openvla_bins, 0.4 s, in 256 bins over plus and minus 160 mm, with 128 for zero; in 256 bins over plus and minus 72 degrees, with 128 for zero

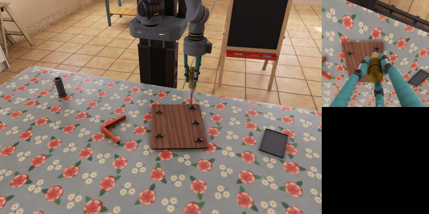R 148 -125 1143, 1 82 58, 73 -40 55, 36. Base. Camera 766, -1 -80 -60

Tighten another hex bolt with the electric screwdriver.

128 130 126 130 128 128 0 128 128 128
